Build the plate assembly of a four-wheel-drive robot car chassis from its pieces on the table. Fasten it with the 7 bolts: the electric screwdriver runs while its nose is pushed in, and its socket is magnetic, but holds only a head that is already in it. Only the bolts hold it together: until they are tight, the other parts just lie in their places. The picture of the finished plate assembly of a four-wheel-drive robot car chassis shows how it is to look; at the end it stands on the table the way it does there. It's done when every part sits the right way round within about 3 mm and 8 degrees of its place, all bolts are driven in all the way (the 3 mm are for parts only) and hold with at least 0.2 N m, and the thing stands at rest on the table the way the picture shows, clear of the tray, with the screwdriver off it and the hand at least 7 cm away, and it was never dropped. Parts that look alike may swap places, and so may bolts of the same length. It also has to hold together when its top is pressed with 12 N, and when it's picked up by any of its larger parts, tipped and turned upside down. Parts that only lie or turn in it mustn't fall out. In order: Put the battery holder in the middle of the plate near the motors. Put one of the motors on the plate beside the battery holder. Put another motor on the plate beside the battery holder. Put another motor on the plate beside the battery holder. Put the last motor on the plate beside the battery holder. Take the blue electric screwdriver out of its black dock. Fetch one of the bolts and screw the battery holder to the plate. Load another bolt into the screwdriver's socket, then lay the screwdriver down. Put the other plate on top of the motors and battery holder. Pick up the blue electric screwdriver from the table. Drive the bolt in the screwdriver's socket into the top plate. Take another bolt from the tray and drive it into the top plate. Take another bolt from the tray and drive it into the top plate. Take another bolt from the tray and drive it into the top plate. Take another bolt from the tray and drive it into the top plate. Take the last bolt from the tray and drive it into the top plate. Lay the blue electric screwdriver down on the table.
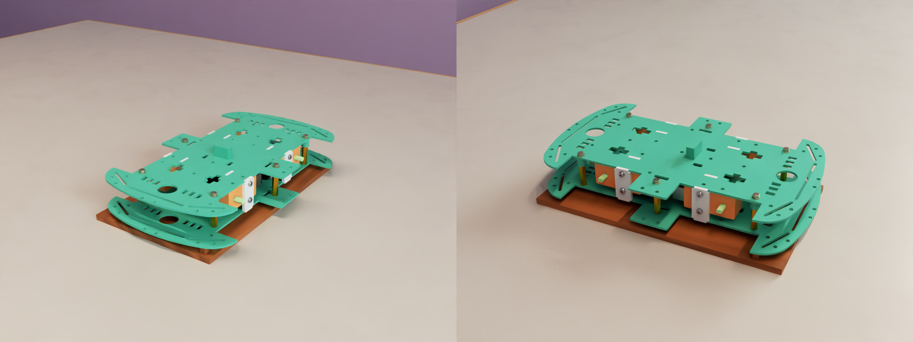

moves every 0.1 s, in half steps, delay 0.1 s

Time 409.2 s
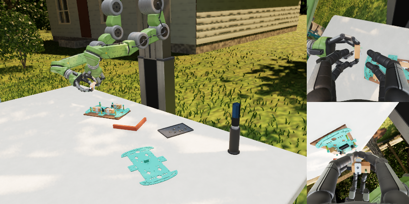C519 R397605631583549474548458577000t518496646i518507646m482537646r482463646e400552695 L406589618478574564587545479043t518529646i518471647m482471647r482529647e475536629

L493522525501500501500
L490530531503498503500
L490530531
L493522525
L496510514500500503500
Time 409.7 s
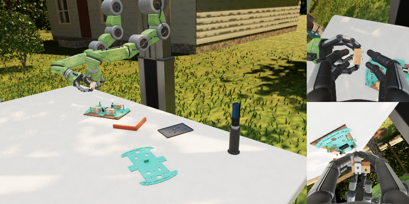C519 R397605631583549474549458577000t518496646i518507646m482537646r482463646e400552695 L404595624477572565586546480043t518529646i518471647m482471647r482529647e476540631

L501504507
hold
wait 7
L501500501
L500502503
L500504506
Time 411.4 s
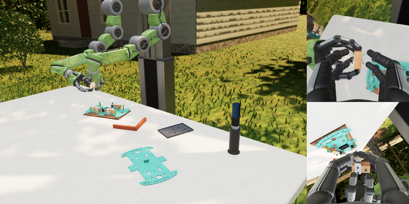C519 R397605631583549474549458577000t518496646i518507646m482537646r482463646e400552695 L403598627476572565586547480043t518529646i518471647m482471647r482529647e476542632

hold
Lm500501500r500499500
Lt500496501i500505500m500505500r500494500
hold
Lt500495500i500505500m500505500r500494500
Lt500494500i500505500m500505500r500494500
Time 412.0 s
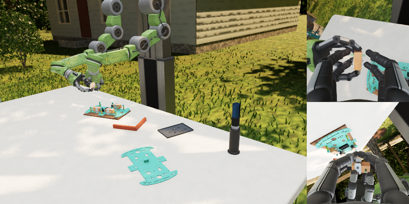C519 R397605631583549474548458577000t518496646i518507646m482537646r482463646e400552695 L403599627476572565586547480035t518526647i518475647m482475647r482524647e476542633

Lt500494500i500505500m500505500r500494500
Lt500495500i500505500m500505500r500494500
Lt500500499i500505500m500505500r500494500
Li500505500m500506500r500499500
Li500506500m500501500r500500499
Li500506500m500500499
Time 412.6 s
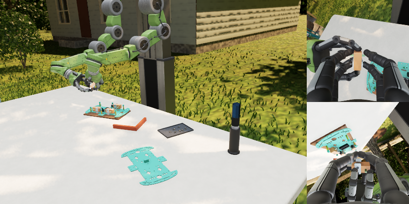C519 R397605631583549474549458577000t518496646i518507646m482536646r482463646e400552695 L403599627476572565586547480024t518521646i518481647m482481647r482519648e476542633

Lt500501500i500506499
Li500502499m500502499r500498499
Lt500496499i500508497m500509498r500491497
Lt500491497i500514494m500515495r500485495
Lt500488496i500518492m500518493r500481493
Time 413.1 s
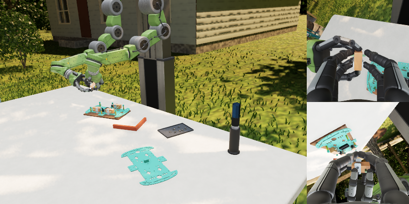C519 R397605630583549474549458577000t518496646i518507646m482536646r482463646e400552695 L403599627476572565586547480021t518522646i518485647m482482646r482519647e476542633

Lt500492497
Lt500494498
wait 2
Rt500512493i500481489m500477494r500523495
Rt500494499i500499497m500487498r500513498
Rt500475502i500526501m500502500r500498500
Rt500464501i500539501m500509500r500491500
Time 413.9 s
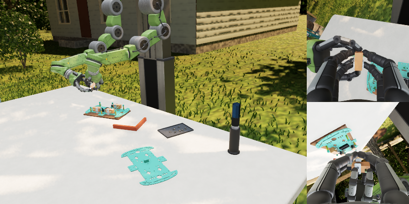C519 R397605630583549474549458577000t518492645i518507645m482537647r482463646e401552695 L403599627476572565586547480014t518517645i518487646m482484646r482519647e476542633

Rt500468501i500535502m500510500r500491501
Rt500481499r500493500 Li500515494
Rm500503500r500497500
hold
Ri500501499r500501500
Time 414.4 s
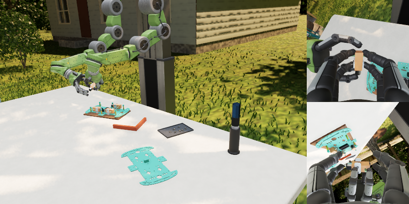C519 R397605631583549474548458577075t518454647i518545647m482546647r482454647e400552695 L403599627476572565586547480014t518517645i518487646m482484646r482519647e476542633

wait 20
Li500514494
hold
Lm500516494
hold
hold
hold
hold
hold
hold
hold
hold
hold
hold
hold
hold
Lr500481492
hold
hold
hold
hold
hold
R500498503
R493492504
R481486509m500499500
R461476514501500501500 L501498501500498500500
R445468517502500509500t500503500i500497500m500497500r500503500 L503500500500496497500
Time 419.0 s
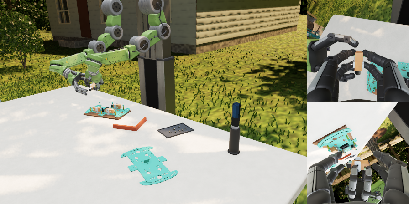C519 R394604632583549474549458577076t518454647i518546646m482546647r482454647e399551695 L403599627476572565586547480014t518517645i518487646m482484646r482519647e476542633

R430472521506500522500i500495500m500496500r500504500 L506504497499486487500
R422482525511500536500t500508500i500488500m500489500r500511500 L510510493498476477500
R415494526517500552500t500513499i500481498m500481498r500519498e496486501 L516516491496464466500
R414502527521500565500t500514498i500481497m500481497r500519497 L520520490495454459500e515502513
R412506531524500571500t500517497i500478495m500478495r500522495 L523522490495448456500
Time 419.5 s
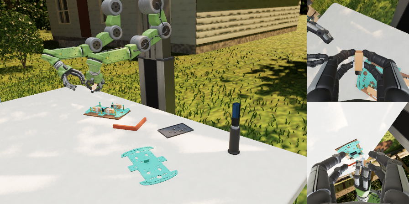C519 R374600637565573479560467573049t518466646i518530645m482531646r482469646e395545695 L405602626477578559596529498014t518517645i518487646m482484646r482519647e478541634

R412506531523500573500t500512498i500487498m500487498r500513498 L525524488494444454500
R415504531521502570500t500497502i500509503m500508503r500492503 L523520487495444456500
R424506529521502565500t500493503i500513504m500512504r500488504e525530504 L523524487494442457500
R442504523516500550500 L525524486492440461500
R464502514510500534500 L525524486492440464500e518504516
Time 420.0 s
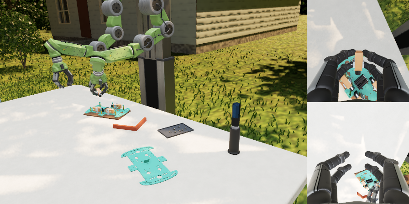C519 R350602645513599495573494568039t518472647i518527646m482527646r482473646e400552696 L410608622484588545589493546014t518517645i518487646m482484646r482519647e482541638

R484500506506500519500 L523524487490438466500e516512515
R497500503e504502499 L523526490490440468500
L519528491493448474500
L515532492492460480500
L510538496495476488500
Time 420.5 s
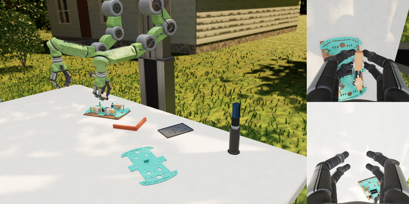C519 R346602647502600498573500568042t518471647i518529646m482528647r482472647e402554696 L415616618489594532551478583014t518517645i518487646m482484646r482519646e486541642

L506536500497488494500
L504530502
L501518501
L501508501
hold
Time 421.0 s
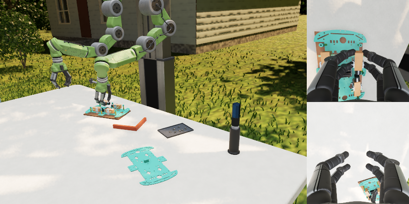C519 R346602646502600498573500568042t518471647i518529646m482528647r482472647e402555696 L416623618491595530543477587014t518517645i518487646m482484646r482519646e486543642

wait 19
Li500513495
L500502500500498500500
L500506497500496497500
L500508497502498496500
L501506499
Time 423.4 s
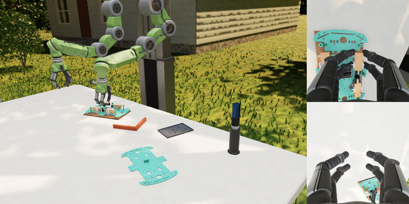C519 R346602646502600498573500568042t518471647i518529646m482528647r482472647e402555696 L416624617491595530542476588014t518517645i518487646m482484646r482519646e485544641

L501504501
L503504500
hold
L501502499
hold
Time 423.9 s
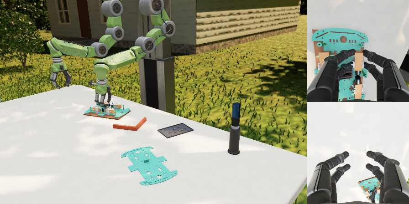C519 R346602646502600498573500568042t518471647i518529646m482528647r482472647e402555696 L416626617492595530542475588014t518517645i518487646m482484646r482519646e484544641

L500502500
L499500499
L500500497
L500500497
hold
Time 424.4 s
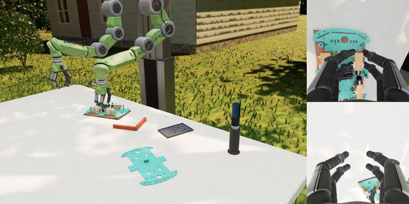C519 R346602646502600498573500568042t518471647i518529646m482528647r482472647e402555696 L416626617492595530542475588014t518517645i518487646m482484646r482519646e484544640

L500500500494498503500
L501500501488498505500t500493498
L505500506483498508500m500515494
L507502507481498509500i500515494m500515494r500482494
L508502509481498509500i500514494
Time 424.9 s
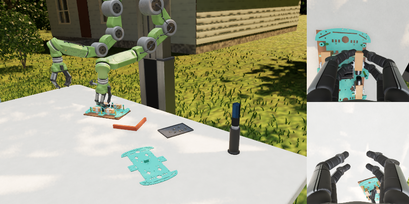C519 R346602646502600498573500568042t518471647i518529646m482528647r482472647e402555696 L416626617488597522541484590011t518516645i518489646m482486646r482518646e487545643

L508502509483500508500i500513494
L507502507487500506500r500482493
L506502503
L506502500
L506502500
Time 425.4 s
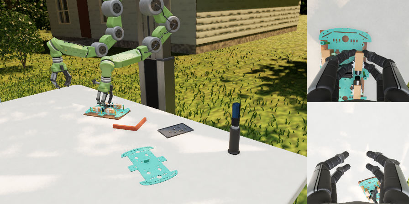C519 R346602646502600498573500568042t518471647i518529646m482528647r482472647e402555696 L417627617483598511541497591011t518517645i518490645m482485646r482518646e494545648

L506502500500498497500
L504502502499496496500t500493497
L503502500496494493500
L501502501495494488500
L500502503495498488500i500512495
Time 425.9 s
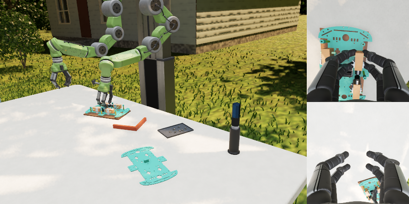C519 R346602647502600498573500568042t518471647i518529646m482528647r482472647e402555696 L417627617486599509538496592011t518517645i518490645m482485646r482518646e494545648

L500502503495506488500
L500502503496510490500
L501502504496512493500
L501502504r500482493
L503502503499500499500
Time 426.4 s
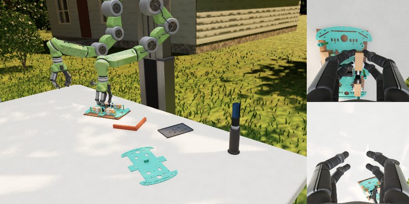C519 R346602646502600498573500568042t518471647i518529646m482528647r482472647e402555696 L416628618495600506543497590011t518516645i518490645m482485646r482518646e490545646

L501502501501494499500
L501500501501492499500
hold
L500498503500500500500
hold
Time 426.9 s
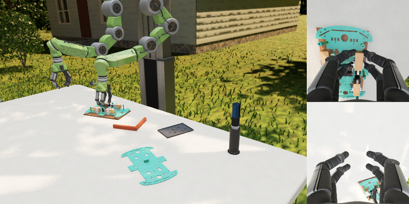C519 R346602646502600498573500569042t518471647i518529646m482528647r482472647e402555696 L416628618496600506540496592011t518517645i518490645m482485646r482518646e489545646

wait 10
Lr500482493
hold
hold
hold
hold
hold
hold
hold
hold
hold
Li500512495
hold
hold
hold
hold
hold
hold
hold
Lt501494498i500511495
Lt501495499i500510496m500514495r500483494
Li500509497m500512496r500485495
Lt500498499i500504499m500506498r500493498
Lt499500500i500501500m500501500r500499500
Li500500499m500500499r500501500
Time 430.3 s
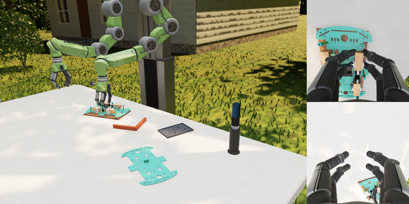C519 R346602646502600498573500568042t518471647i518529646m482528647r482472647e402555696 L416627618496600506540496591012t519517645i518489646m482485646r482518647e489545646

Lt500501500i500499500m500499500r500501500
Lt500502499i500499499r500501499
hold
Lr500501500
Lt500499500i500499500m500499499r500501500
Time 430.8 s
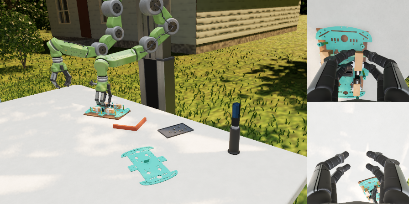C519 R346602646502600498573500568042t518471647i518529646m482528647r482472647e402555696 L416627618496600506540496591016t518519645i518487645m482483646r482520646e489545646

Lt500499500i500498500m500497499r500502500
Lt500499500i500499500m500498500
Lt500506501i500489501m500491501r500507500
Lt500510501i500485501m500490501r500509500
Lt500509502
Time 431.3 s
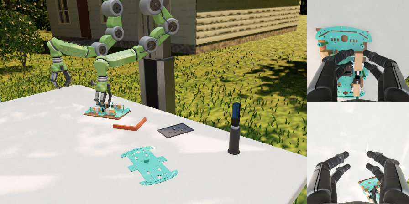C519 R346602646502600498573500568042t518471647i518529646m482528647r482472647e402555696 L416627618496600506540496591025t518522645i518481646m482477646r482524646e489545646

Lt500505501m500495500
Lt500502501i500497500
hold
Lt501501500
L501496501
L501494501
L501494499
